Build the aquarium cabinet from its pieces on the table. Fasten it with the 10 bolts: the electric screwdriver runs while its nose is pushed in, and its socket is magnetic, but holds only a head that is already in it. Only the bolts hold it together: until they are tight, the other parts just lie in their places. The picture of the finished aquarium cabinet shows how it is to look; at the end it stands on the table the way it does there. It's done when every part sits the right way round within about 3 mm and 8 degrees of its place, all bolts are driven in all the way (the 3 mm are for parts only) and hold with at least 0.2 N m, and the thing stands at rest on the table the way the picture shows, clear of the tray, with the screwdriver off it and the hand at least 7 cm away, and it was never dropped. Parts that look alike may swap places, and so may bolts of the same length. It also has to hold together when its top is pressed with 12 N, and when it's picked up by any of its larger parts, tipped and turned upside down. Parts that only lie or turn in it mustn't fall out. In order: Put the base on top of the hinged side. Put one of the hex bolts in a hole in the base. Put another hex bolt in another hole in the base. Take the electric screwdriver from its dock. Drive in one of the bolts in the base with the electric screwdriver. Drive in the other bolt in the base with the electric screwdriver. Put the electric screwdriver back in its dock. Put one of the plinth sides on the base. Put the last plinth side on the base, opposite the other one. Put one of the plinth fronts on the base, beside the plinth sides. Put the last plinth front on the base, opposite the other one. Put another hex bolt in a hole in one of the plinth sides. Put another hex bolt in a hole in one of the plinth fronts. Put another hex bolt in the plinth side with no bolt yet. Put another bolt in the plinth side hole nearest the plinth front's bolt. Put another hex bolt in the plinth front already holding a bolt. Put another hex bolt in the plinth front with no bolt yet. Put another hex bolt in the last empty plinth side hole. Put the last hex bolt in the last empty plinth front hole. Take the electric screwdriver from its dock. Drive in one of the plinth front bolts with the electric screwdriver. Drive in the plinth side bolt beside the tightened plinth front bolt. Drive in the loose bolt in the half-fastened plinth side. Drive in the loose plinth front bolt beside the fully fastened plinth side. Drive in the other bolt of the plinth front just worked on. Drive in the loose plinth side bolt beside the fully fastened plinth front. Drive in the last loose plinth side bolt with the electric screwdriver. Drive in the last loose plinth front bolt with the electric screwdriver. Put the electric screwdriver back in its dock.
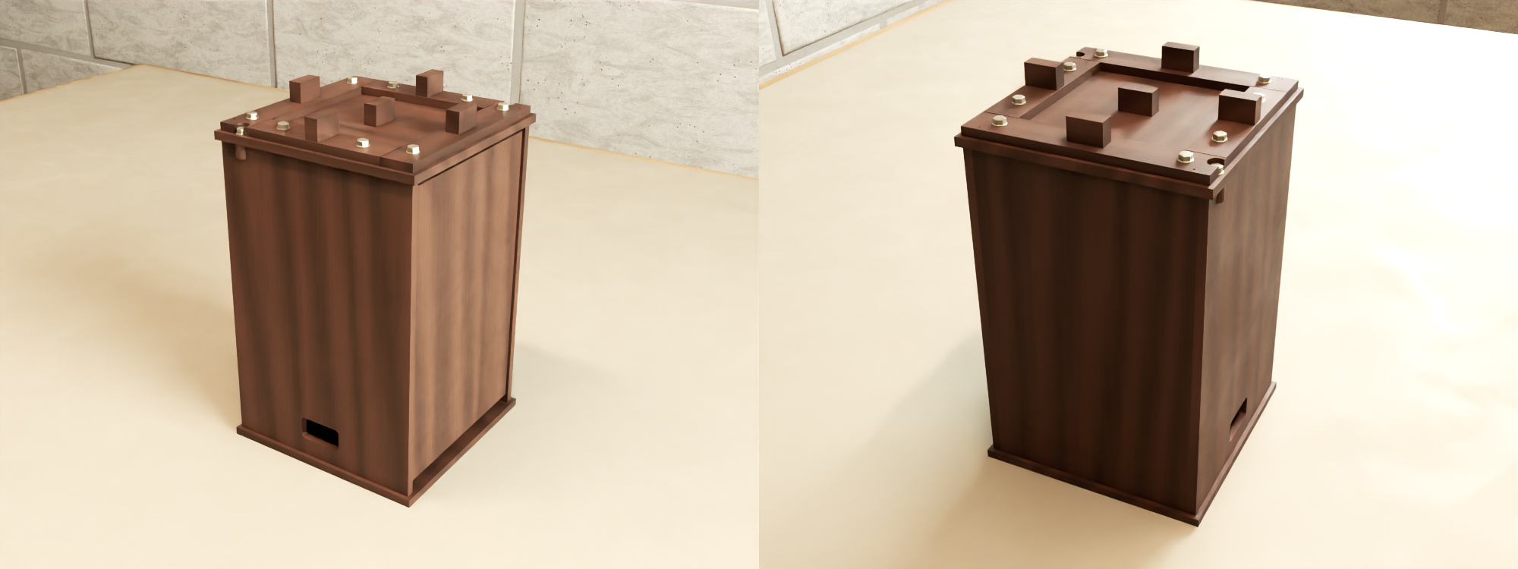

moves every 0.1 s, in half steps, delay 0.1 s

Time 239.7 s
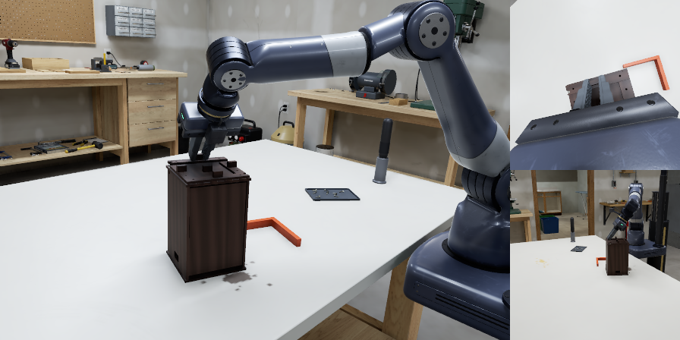C516 R475554458473581551589501546016e572488445

R502504501
R502504501501500498500
R502498501500500500500
hold
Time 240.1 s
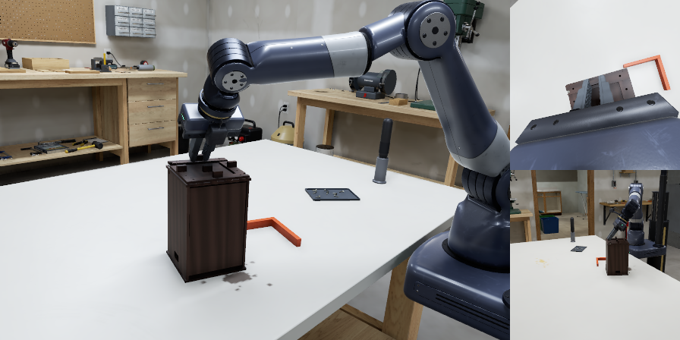C516 R475554458472581551589501546016e572488445

hold
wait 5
R502500501
hold
R504502502
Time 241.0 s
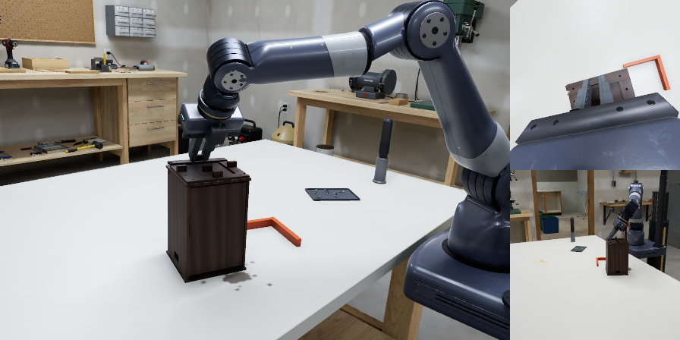C516 R475554458472581551589501546016e572488445

hold
R501502503
R501500503
hold
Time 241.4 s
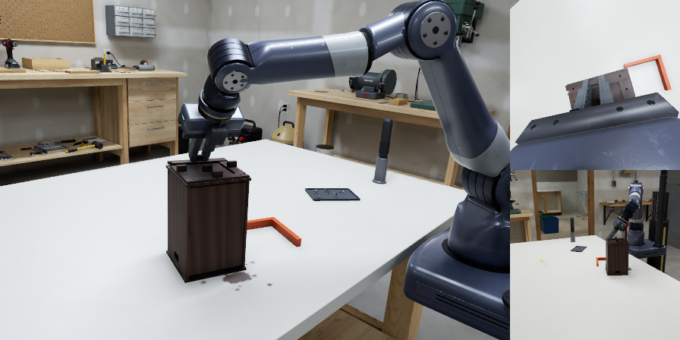C516 R475555458472581551589502546016e572488445

R502500501
R503502499
R503500499
hold
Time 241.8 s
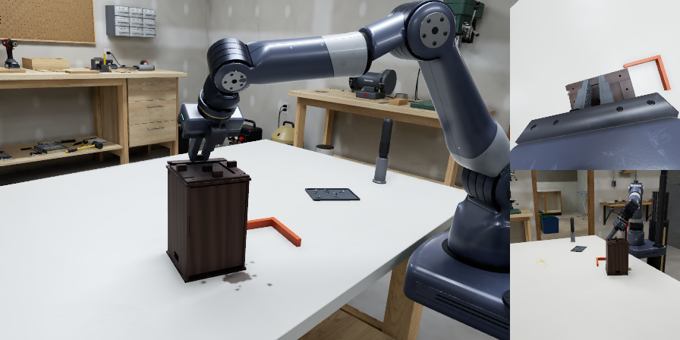C516 R475555458472581551589502546016e572488445

hold
R501500503
hold
hold
